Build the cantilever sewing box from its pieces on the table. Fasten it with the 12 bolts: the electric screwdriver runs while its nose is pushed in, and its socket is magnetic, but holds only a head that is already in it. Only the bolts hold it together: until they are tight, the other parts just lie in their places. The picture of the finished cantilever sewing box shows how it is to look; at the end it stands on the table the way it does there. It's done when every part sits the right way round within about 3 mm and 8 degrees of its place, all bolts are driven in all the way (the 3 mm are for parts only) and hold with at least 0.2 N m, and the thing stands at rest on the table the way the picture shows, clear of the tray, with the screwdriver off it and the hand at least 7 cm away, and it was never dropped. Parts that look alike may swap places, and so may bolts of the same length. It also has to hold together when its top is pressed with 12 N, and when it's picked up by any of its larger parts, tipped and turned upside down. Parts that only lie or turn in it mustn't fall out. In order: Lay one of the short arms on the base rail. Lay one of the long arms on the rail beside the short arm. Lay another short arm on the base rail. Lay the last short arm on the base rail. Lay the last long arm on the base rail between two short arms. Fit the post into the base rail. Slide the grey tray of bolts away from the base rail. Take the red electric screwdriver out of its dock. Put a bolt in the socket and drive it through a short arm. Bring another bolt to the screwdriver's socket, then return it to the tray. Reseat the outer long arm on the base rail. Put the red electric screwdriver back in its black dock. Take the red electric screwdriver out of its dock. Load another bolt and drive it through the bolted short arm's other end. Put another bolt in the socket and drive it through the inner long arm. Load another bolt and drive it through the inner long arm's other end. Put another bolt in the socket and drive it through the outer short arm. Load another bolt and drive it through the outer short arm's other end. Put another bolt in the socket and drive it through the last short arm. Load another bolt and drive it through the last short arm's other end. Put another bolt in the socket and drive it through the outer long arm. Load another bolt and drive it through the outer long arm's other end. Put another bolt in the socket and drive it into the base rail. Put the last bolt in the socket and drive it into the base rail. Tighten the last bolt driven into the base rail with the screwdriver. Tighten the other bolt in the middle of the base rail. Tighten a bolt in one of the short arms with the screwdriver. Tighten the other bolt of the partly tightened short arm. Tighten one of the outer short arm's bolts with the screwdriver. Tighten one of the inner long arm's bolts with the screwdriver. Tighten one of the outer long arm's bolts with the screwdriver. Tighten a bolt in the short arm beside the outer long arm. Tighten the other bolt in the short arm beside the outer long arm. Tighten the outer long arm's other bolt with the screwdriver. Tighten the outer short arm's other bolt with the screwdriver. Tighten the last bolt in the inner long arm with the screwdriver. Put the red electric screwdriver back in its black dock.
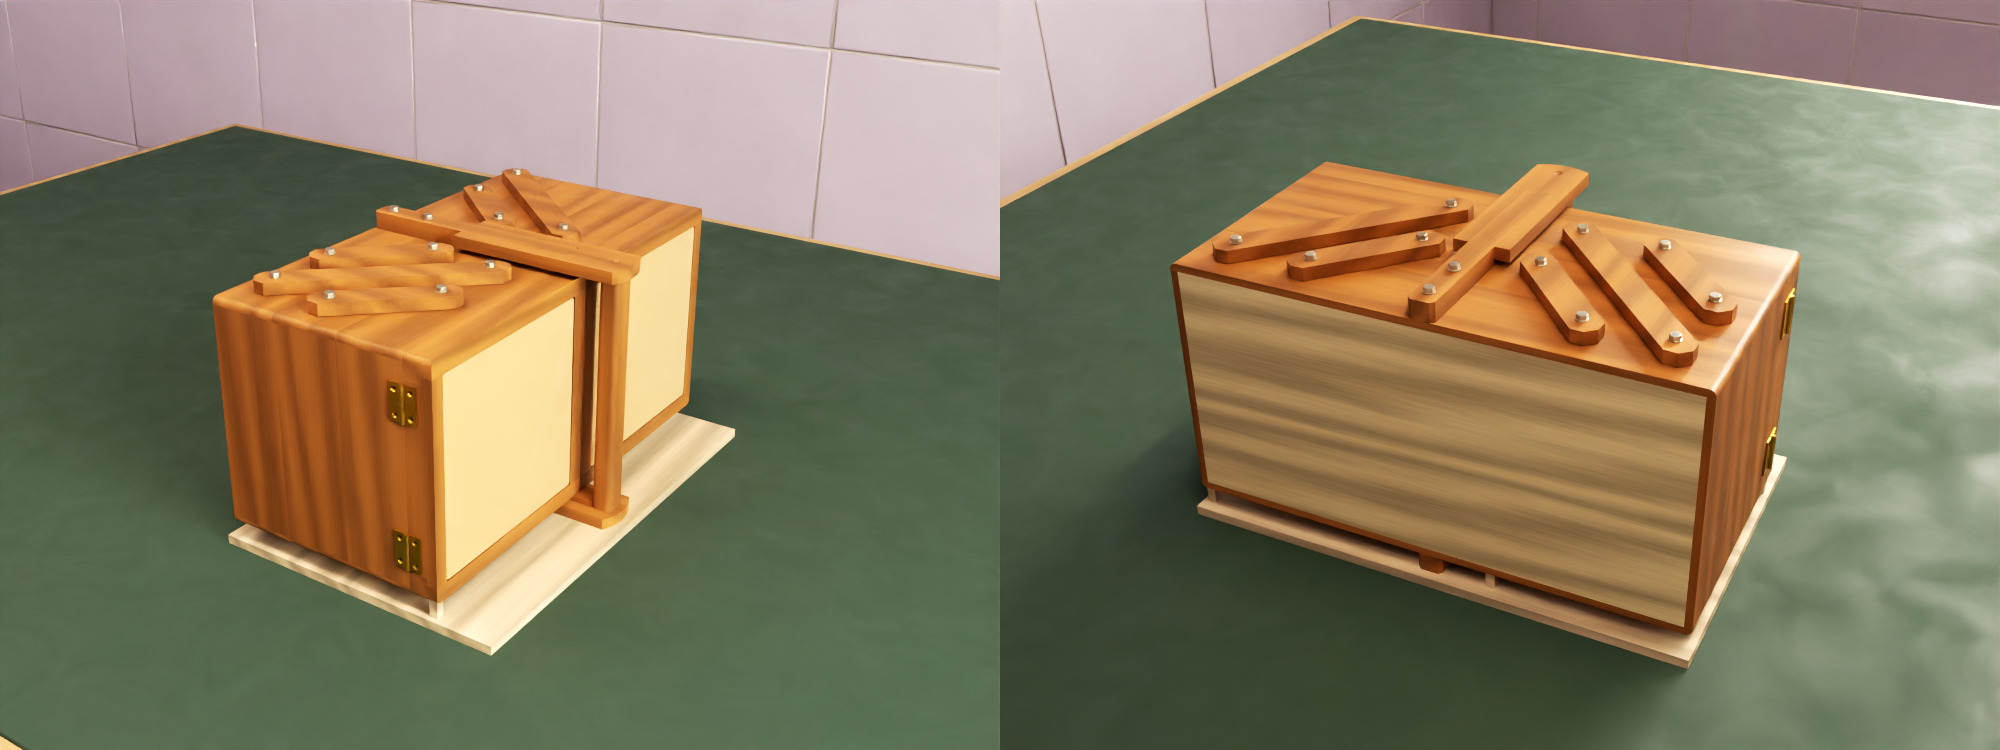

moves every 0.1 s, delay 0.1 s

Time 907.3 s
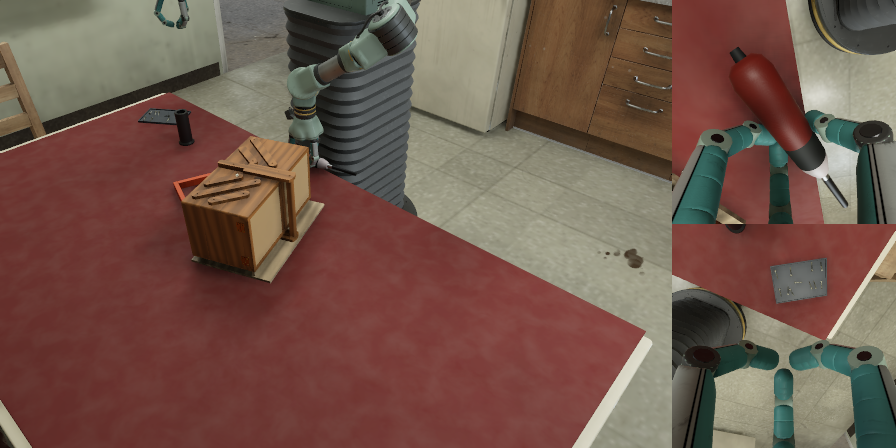C538 R376637678490599498433495574012t500486632i512507632m488507633e379581750 L477705588500600500544500590021t500530646i507489641m493490641e532605570

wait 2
Lm509519490
hold
Li491520490
Lt500470485i492520490
hold
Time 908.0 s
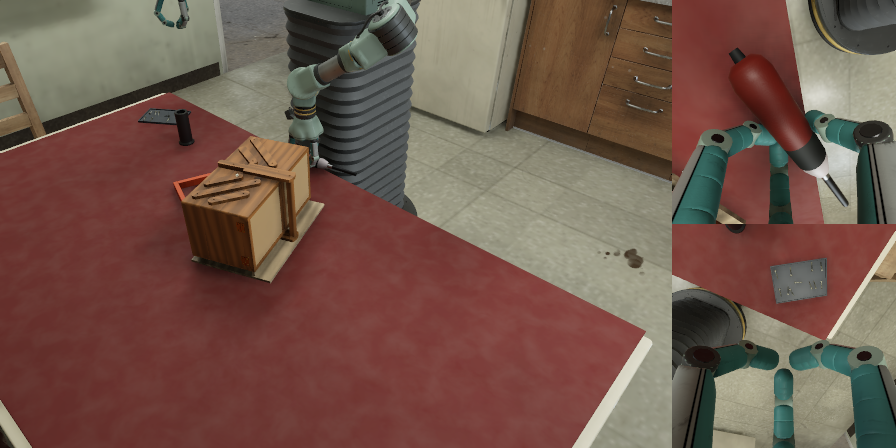C538 R376637678490599498433495574012t500486632i512507632m488507633e379581750 L477705588500600500544500590021t500530646i507490641m493490641e532605570

Lm508519490
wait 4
Li493521490
hold
hold
hold
Lm507519491
hold
hold
hold
Li494521491
hold
hold
Lm506519491
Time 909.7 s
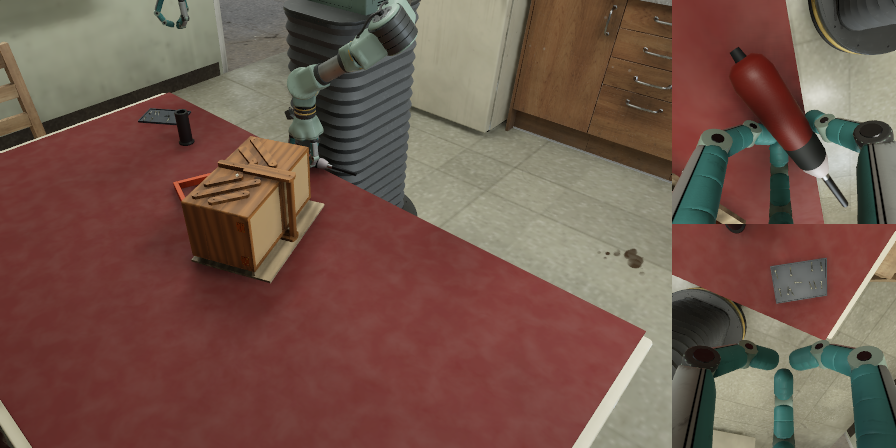C538 R376637678490599498433495574012t500486632i512507632m488507633e379581750 L477705588500600500544500590021t500530646i507490641m493490641e532605570

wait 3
L501497500i494521491
L500496500
L499493499
L496490497m505519492
L491487497i495521491
L484486497
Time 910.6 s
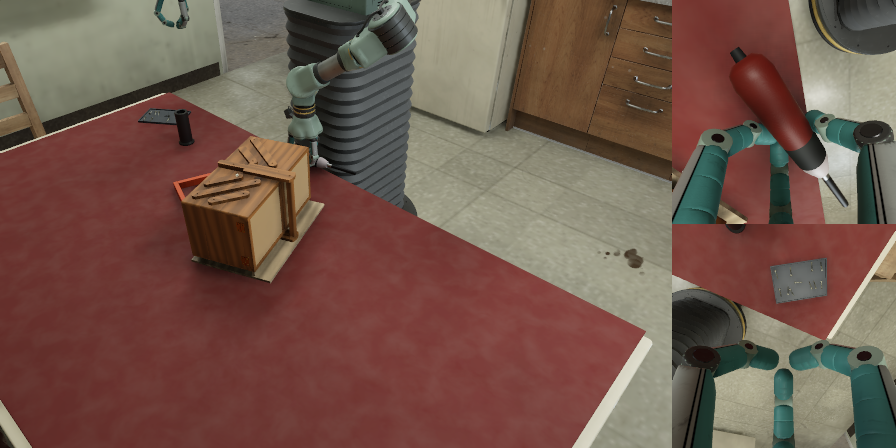C538 R376637678490599498433495574012t500486632i512507632m488507633e379581750 L477704587500600500544500590021t500530646i507490641m492490641e532604570

L478485498
L473485499
L468485501
L465486503m505520492
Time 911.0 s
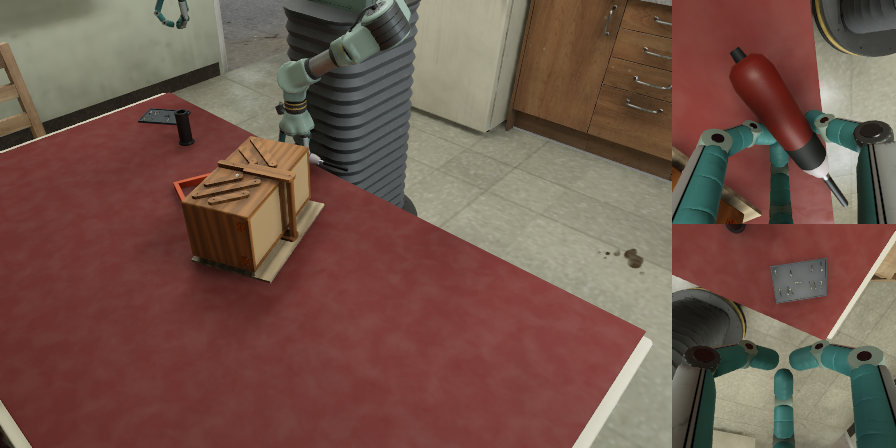C538 R376637678490599498433495574012t500486632i512507632m488507633e379581750 L470700586500600500544500590021t500530646i508490641m492490641e528602571

L463488507
L462489510
L461490514t500469484i496522491
L460489516m504520492
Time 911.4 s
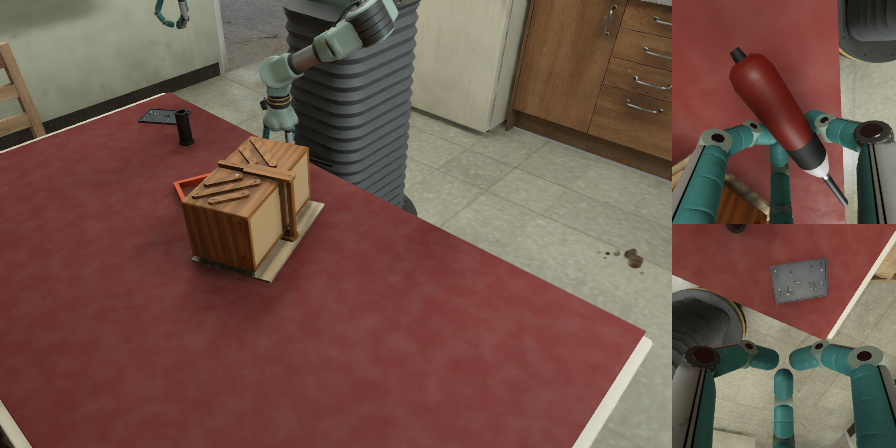C538 R376637678490599498433495574012t500486632i512507632m488507633e379581750 L457697589500600500545500590021t500530646i508490641m492490641e516601574

L461490518
L462490518i496521492
L466491517
L473492513
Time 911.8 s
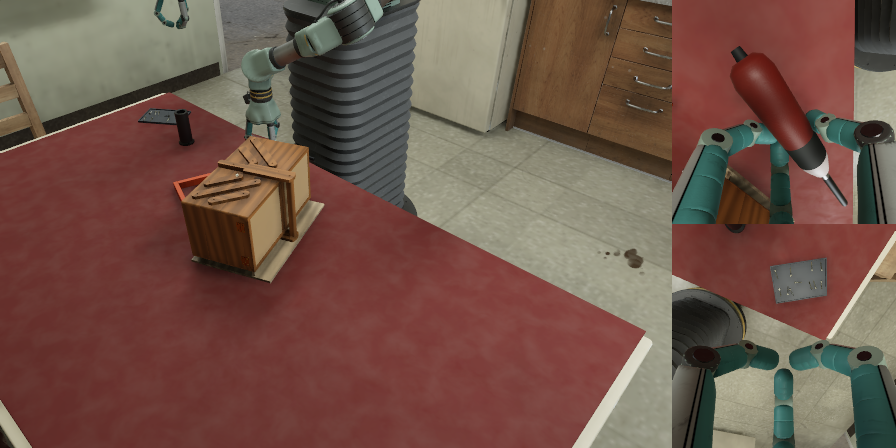C538 R376637678490599498433495574012t500486632i512507632m488507633e379581750 L446694594500600500544500590021t500531646i508490641m493490641e506601579

L482494509
hold
L497497503m503520492
hold
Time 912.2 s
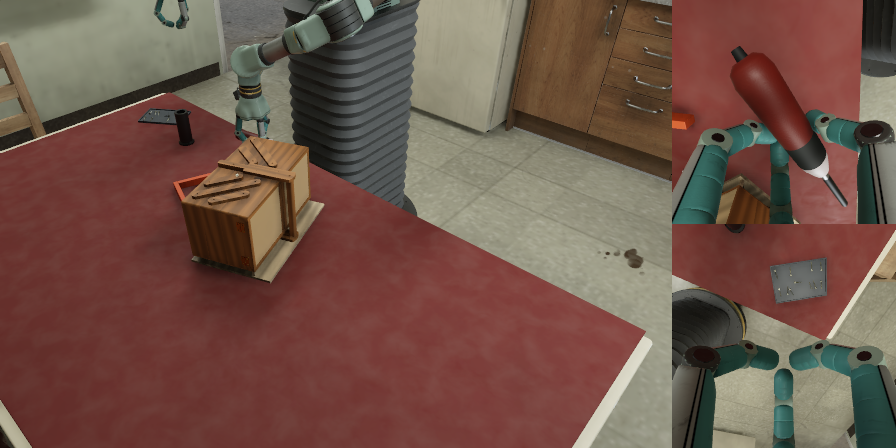C538 R376637678490599498433495574012t500486632i512507632m488507633e379581750 L441694596500600500544500590021t500531646i508490641m493490641e502601581

hold
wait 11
Lm502520492
hold
hold
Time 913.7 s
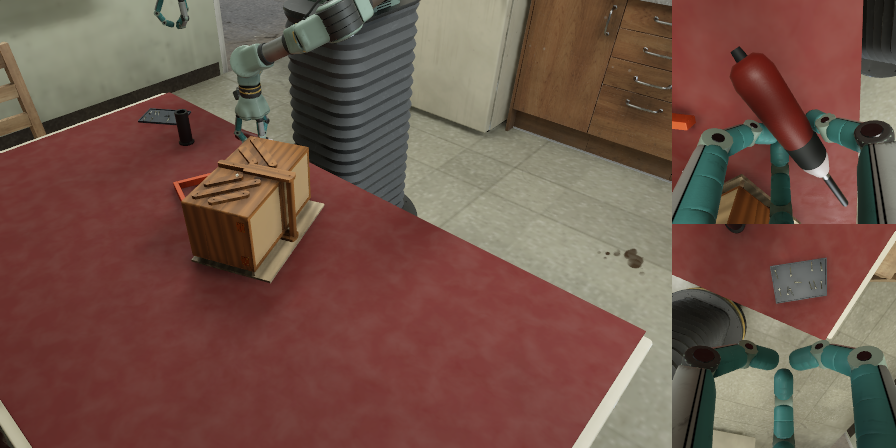C538 R376637678490599498433495574012t500486632i512507632m488507633e379581750 L441694596500600500544500590021t500531646i508491641m492491641e502601581

hold
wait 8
Li497521493
hold
hold
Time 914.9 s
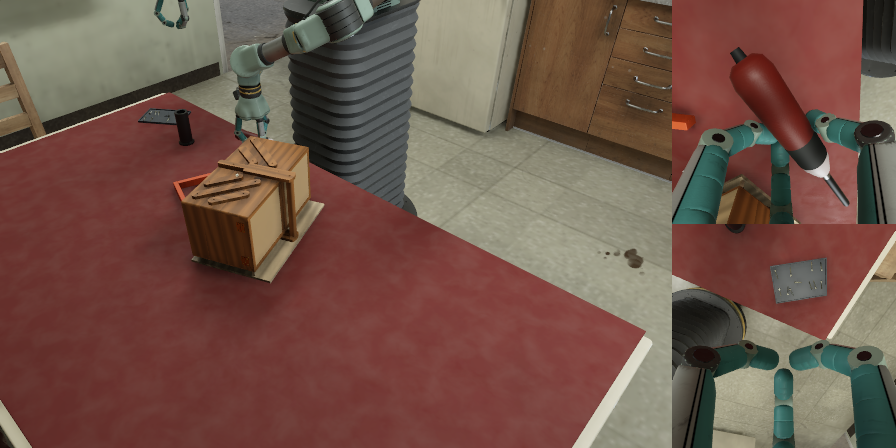C538 R376637678490599498433495574012t500486632i512507632m488507633e379581750 L441694596500600500544500590021t500531646i508491642m492491641e502601581

Li497521492m503520493
hold
hold
Lm503520492
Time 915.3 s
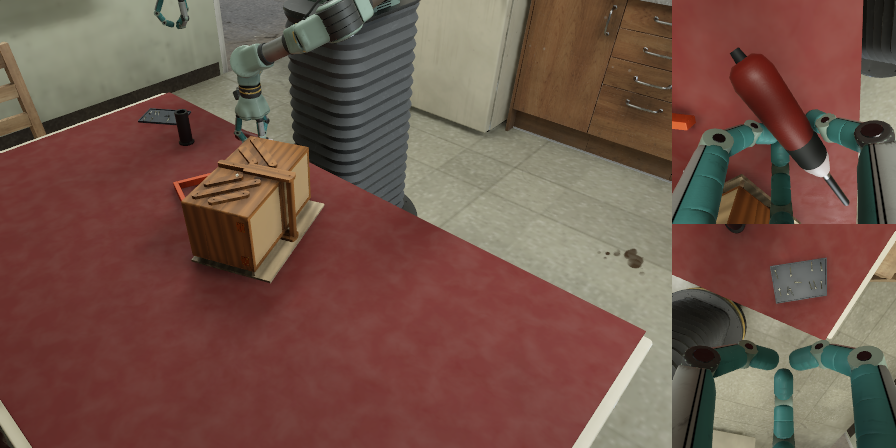C538 R376637678490599498433495574012t500486632i512507632m488507633e379581750 L441694596500600500544500590021t500531646i508491642m492491642e502601581

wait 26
L502497500
L501492500
L501486500
L500475499
L500466498500499500500
L500462498501496500500
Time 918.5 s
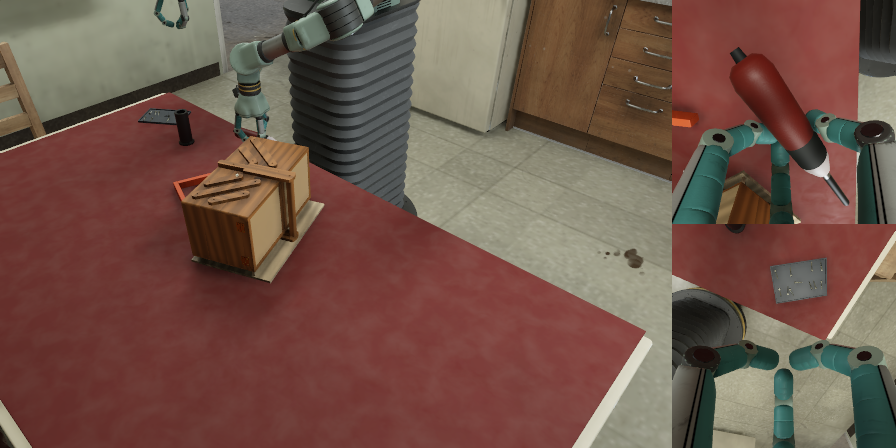C538 R376637678490599498433495574012t500486632i512507632m488507633e379581750 L441691596500600500544500590021t500531646i508491642m492491642e502600581

L501464499503492500500
L503472501505486499500
L504479502507481499500
L505485504508477498500
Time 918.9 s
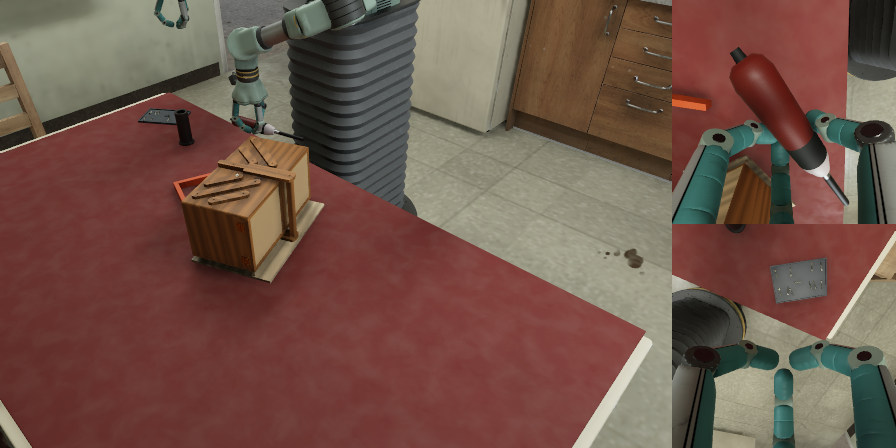C538 R376637678490599498433495574012t500486632i512507632m488507633e379581750 L440681596500600502539498592021t500531646i508491642m492491642e504593580

L505488504509476498500
L506490505509475497500
L506491505510475497500
L506491505510474497500
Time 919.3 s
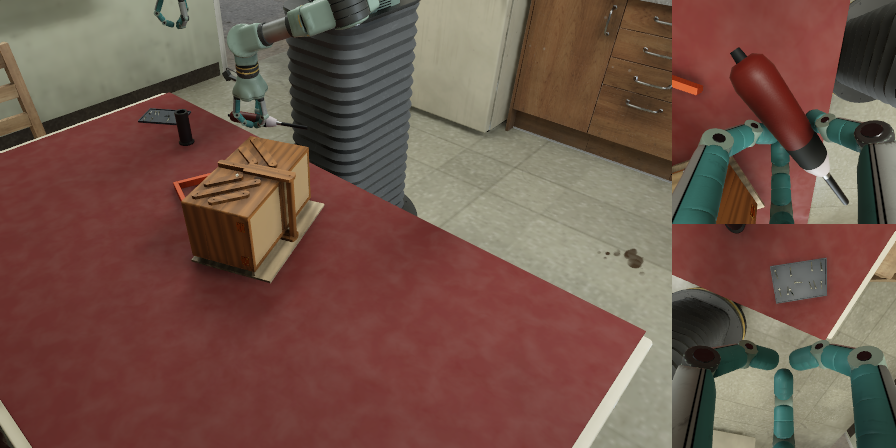C538 R376637678490599498433495574012t500486632i512507632m488507633e379581750 L441677597501599510516490598021t500531646i507491642m492491642e506593578

L506492505510474497500
L505492505509474496500
L505492505509475495500
L505491505509475495500
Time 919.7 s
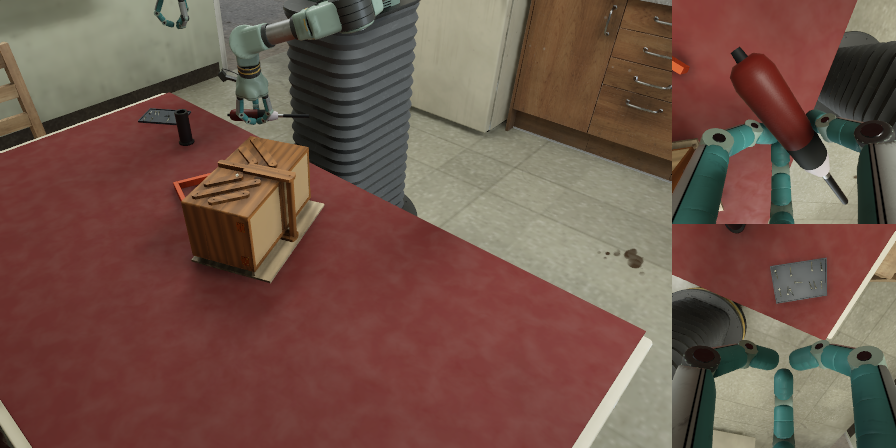C538 R376637678490599498433495574012t500486632i512507632m488507633e379581750 L443676599500598520489480597020t500531646i507491641m492491641e509595577

L505492505510475495500
L505491504510475494500i498520493
L505491504510475494500
L505491504509475493500
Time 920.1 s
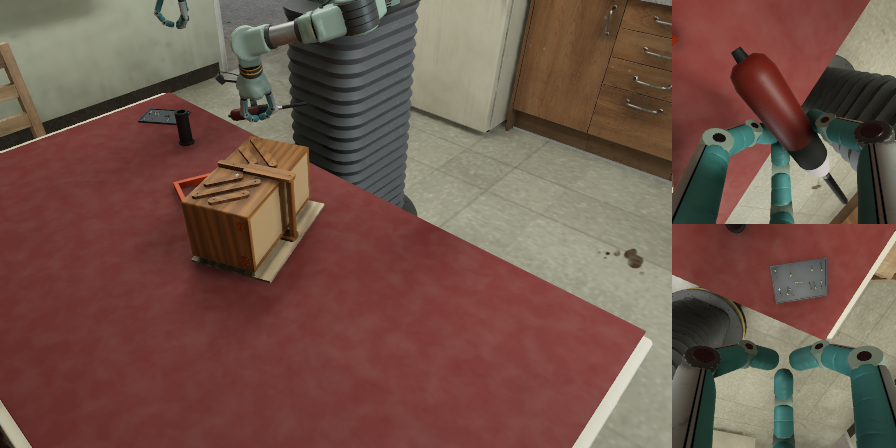C538 R376637678490599498433495574012t500486632i512507632m488507633e379581750 L443674600499596529463472589020t500531646i507491641m492491641e512597576

L505491505509475493500t500471487i484514486m516513486
L505492504509475493500
L504492503510475492500
L504492503510476492500m514515487
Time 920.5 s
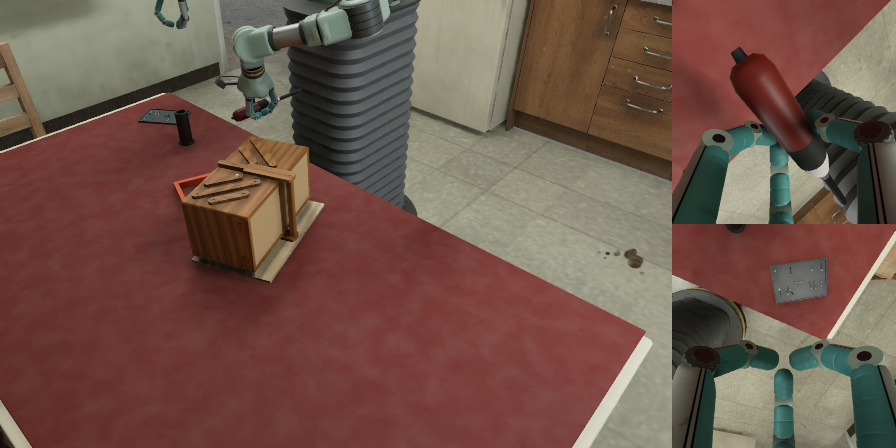C538 R376637678490599498433495574012t500486632i512507632m488507633e379581750 L444671602497593537440469573020t500530646i506490641m493490641e515599575

L503491504510476492500
L503491504510476491500
L503491504510476491500
L503492504511476491500i486516487
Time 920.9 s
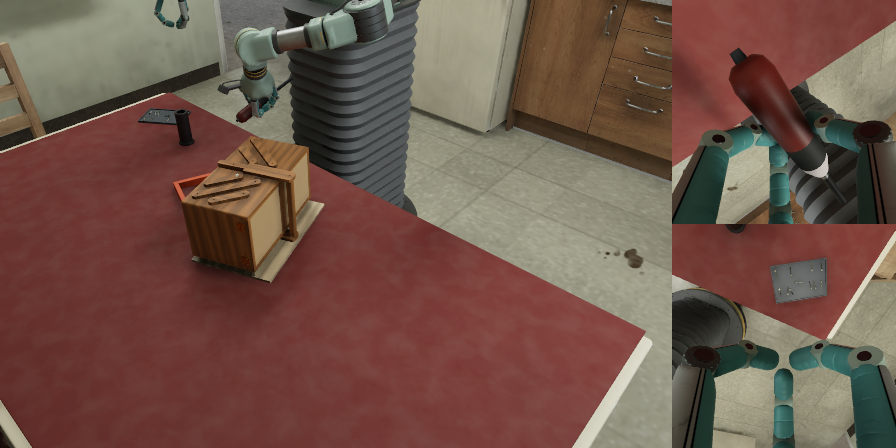C538 R376637678490599498433495574012t500486632i512507632m488507633e379581750 L445669603495589546421468553020t500530646i506490640m494490640e517600574

L504492503511477490500
L503492503511477490500
L503491502510477490500
L503492503511477489500
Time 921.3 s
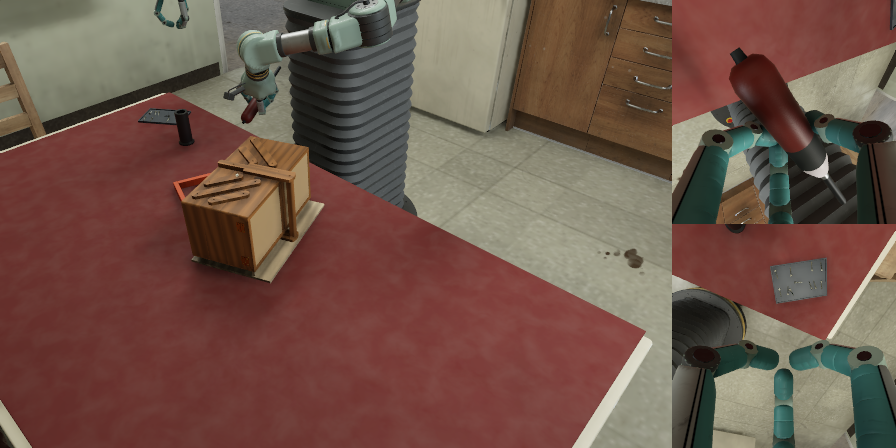C538 R376637678490599498433495574012t500486632i512507632m488507633e379581750 L445667604492584553408473528019t500530646i506490640m494490640e520602573

L503492503511478489500
L503492503511478489500
L503492502511478489500m513516488
L503492502511478488500i487516488
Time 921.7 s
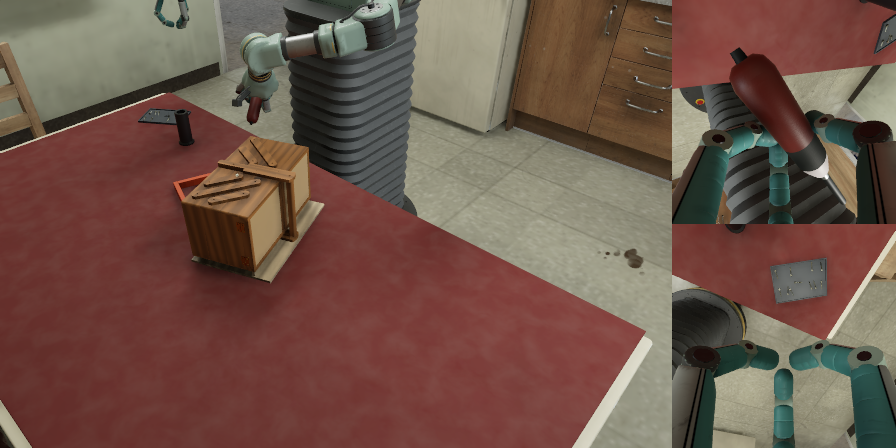C538 R376637678490599498433495574012t500486632i512507632m488507633e379581750 L446666605488579560402482504019t500530646i506490640m494490640e522604572

L503492503512478488500
L503492503512479488500
L502492502512479487500
L502492501512479487500
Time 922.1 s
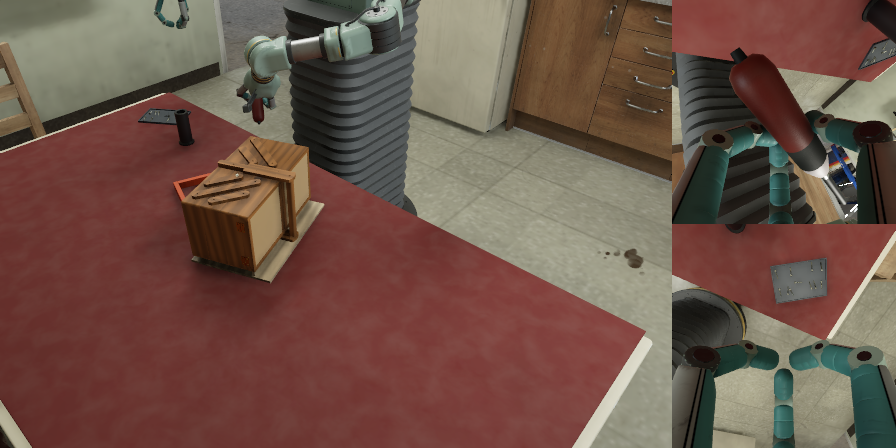C538 R376637678490599498433495574012t500486632i512507632m488507633e379581750 L446664606483574565402496480019t500530646i506490640m494490640e525606572

L502492501512479487500
L502492501512479487500
L502491501513480487500
L502491501513480487500e506502500
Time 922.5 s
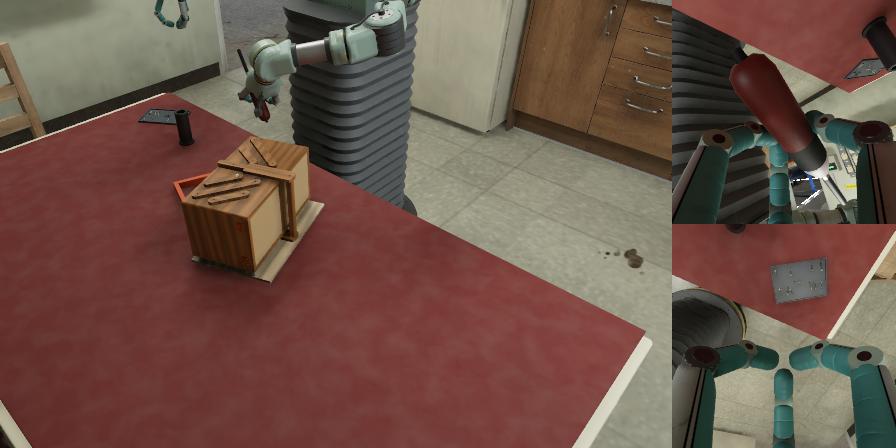C538 R376637678490599498433495574012t500486632i512507632m488507633e379581750 L446662606479568570409513460019t500530646i506490640m494490640e528607571

L502491501513481486500
L502492501513481486500
L502493500514481486500m512515489
L502493500514481486500
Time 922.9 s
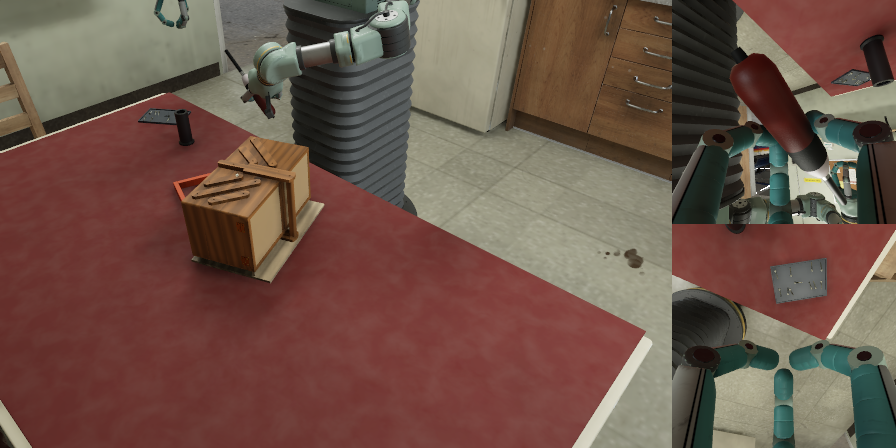C538 R376637678490599498433495574012t500486632i512507632m488507633e379580750 L446659606474563573422531445018t500530646i506491640m494491640e531608571

L502492499514481486500
L502492499514482485500
L502492500514482485500
L502492499515483485500i488516489m512515489
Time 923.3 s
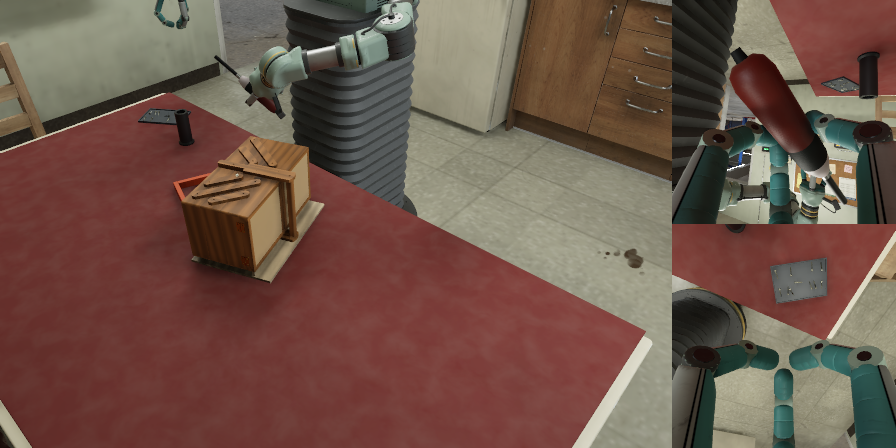C538 R376637678490599498433495574012t500486632i512507632m488507633e379580750 L446658606468556576440550438018t500530646i506491640m494491640e534609571

L502492500515483485500t500472486
L502492499515483486500
L501492499515483485500i488515489
L501492499516483485500m511515489
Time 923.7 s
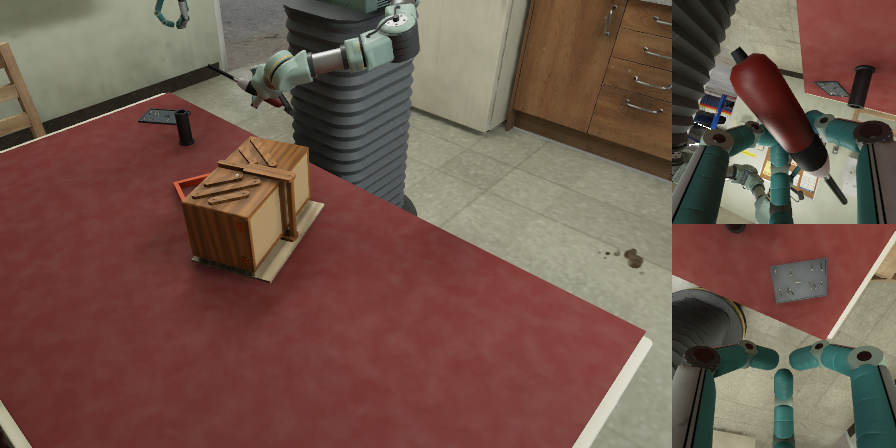C538 R376637678490599498433495574012t500486632i512507632m488507633e379580750 L446656606463550578461568438018t500530646i506491640m494491640e537610571

L501492499516483485500t500471486
L502492499516484485500
L502492499516484485500
L502491499517485485500m511515490
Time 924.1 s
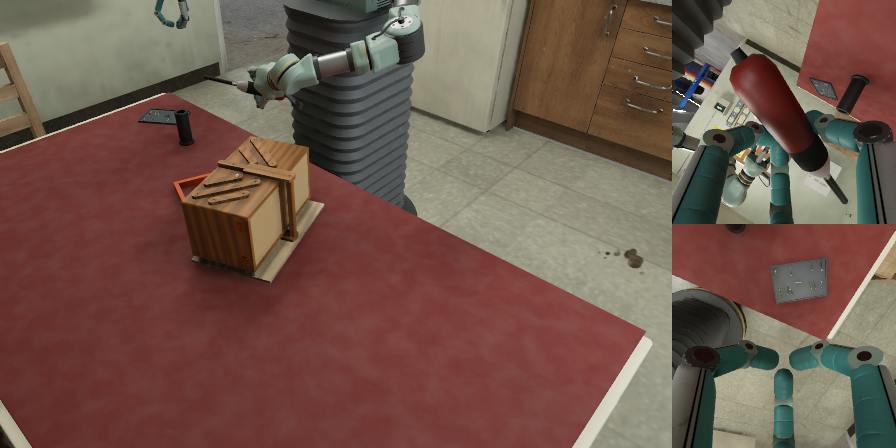C538 R376637678490599498433495574012t500486632i512507632m488507633e379580750 L446654605456544579484582445018t500530646i506491640m494491640e540611571

L502492498517485485500
L502492498517485485500
L502492497517485485500
L502492497517486485500i489515490
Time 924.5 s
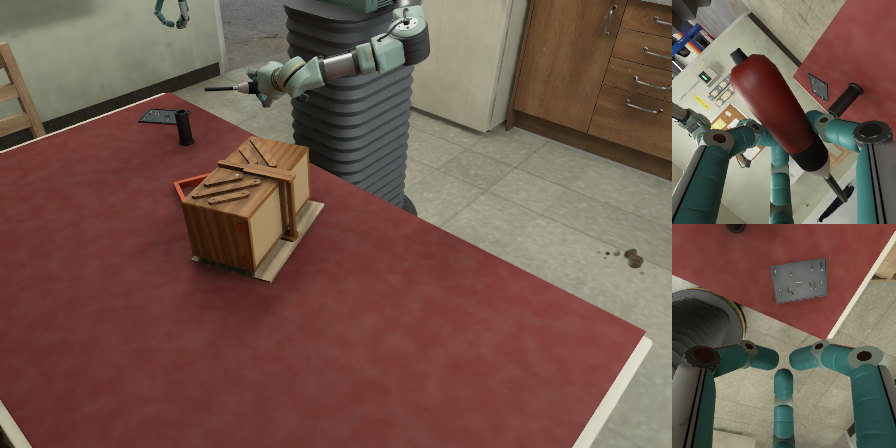C538 R376637678490599498433495574012t500486632i512507632m488507633e379580750 L446652605451538578505591459017t500530646i506491640m494491640e543612571

L502492497518486485500
L501492497518487485500
L501492497519486485500
L501492496519487485500
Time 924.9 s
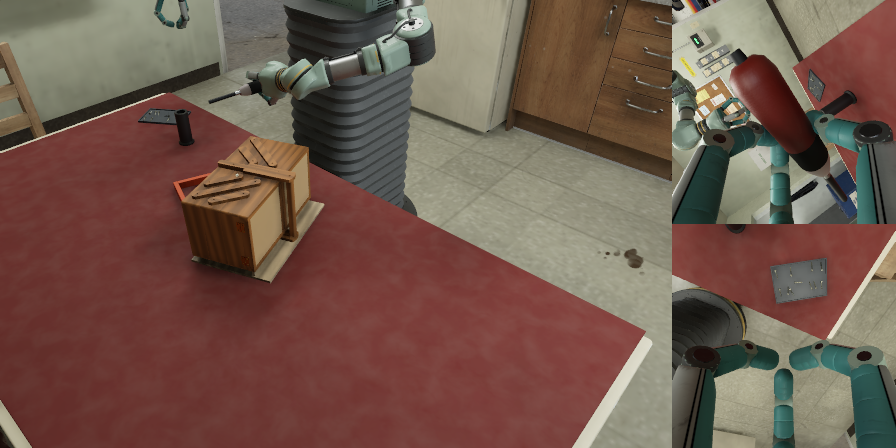C538 R376637678490599498433495574012t500486632i512507632m488507633e379580750 L446650603444532577527594481017t500530646i506491640m494492640e546612571

L502492496519487485500
L502492496519487486500
L502492496519487486500e506497499
L502493496519488486500
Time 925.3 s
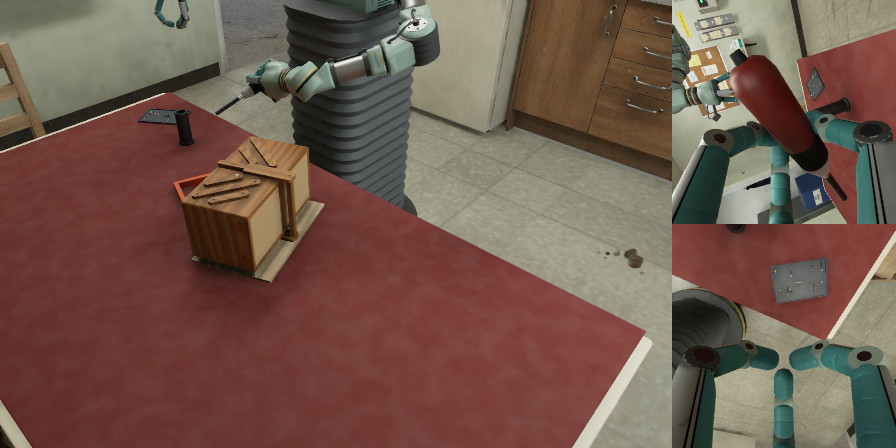C538 R376637678490599498433495574012t500486632i512507632m488507633e379580750 L446648602439526574543590504017t500530646i505492640m494492640e549612571

L502492496520488486500
L502492496520488486500i490515490
L502492496521488486500
L503492496521489486500
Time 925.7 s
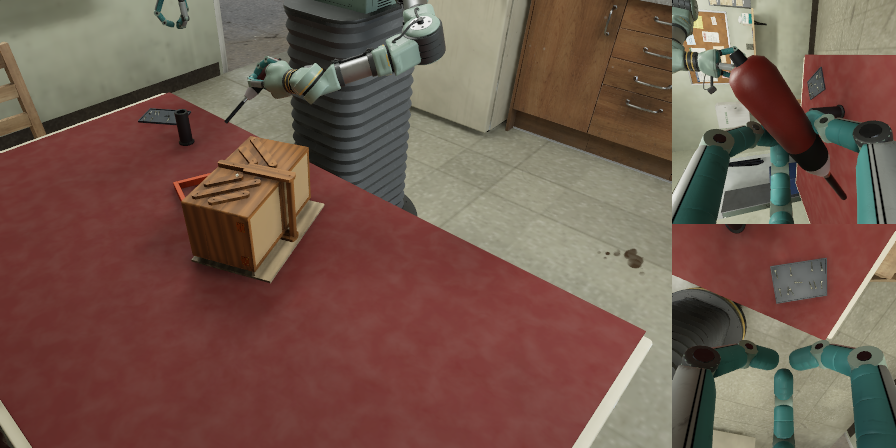C538 R376637678490599498433495574012t500486632i512507632m488507633e379580750 L446646600433521571554580527017t500530646i505492640m494492640e552611570

L503492495521489486500
L503492495521490486500
L502492495520490487500
L502494497515493491500i490515491
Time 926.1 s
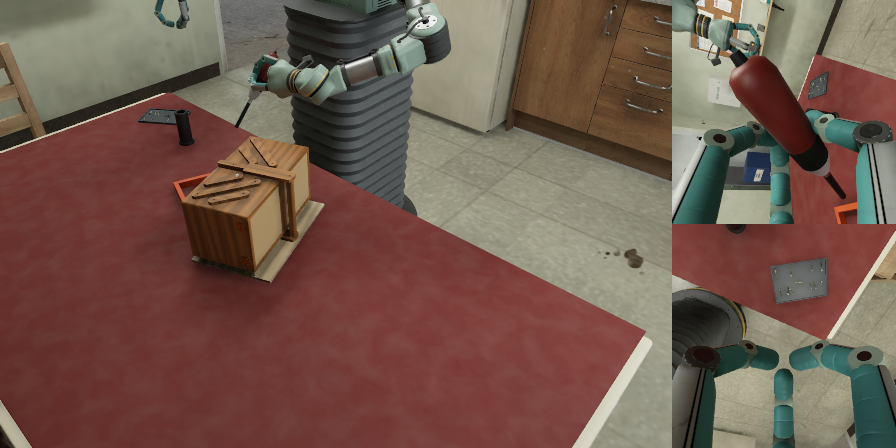C538 R376637678490599498433495574012t500486632i512507632m488507633e379580750 L446644599428517568560565547017t500530646i505492640m494492640e554611570

L502496498509495494500
hold
Lt500471485
Lm510515490
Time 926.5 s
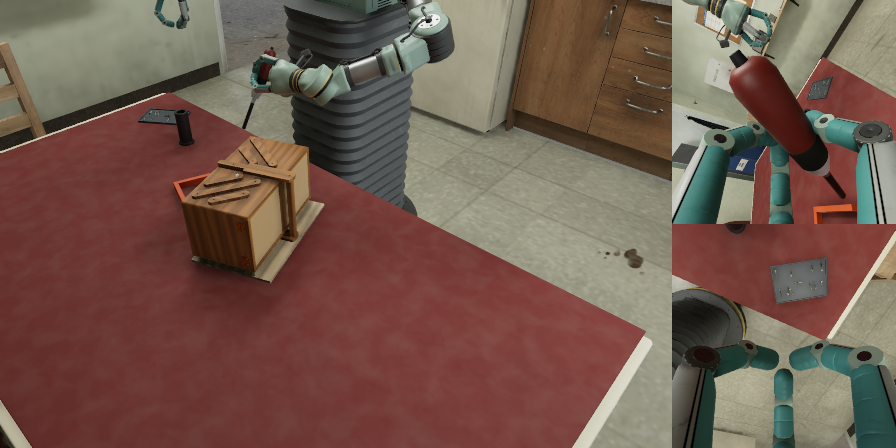C538 R376637678490599498433495574012t500486632i512507632m488507633e379580750 L446643598426515565562553558017t500530646i505492640m494492640e556610571

hold
hold
hold
hold
